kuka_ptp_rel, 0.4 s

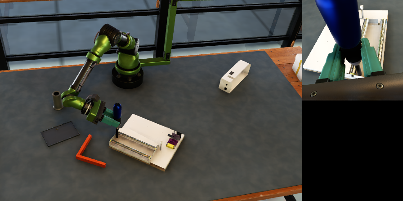R joints 29 45 -17 92 28 116 -2, 419 -127 127, 32 85 -41, 94 -35 1, 30. Camera 1477 -307 1243, -70 21 -68, 23 97 7

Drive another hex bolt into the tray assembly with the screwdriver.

PTP_REL {A1 0.07, A2 0.14, A3 0.03, A4 0.20, A5 0.06, A6 -0.18, A7 -0.23}
GRIP(19.5)
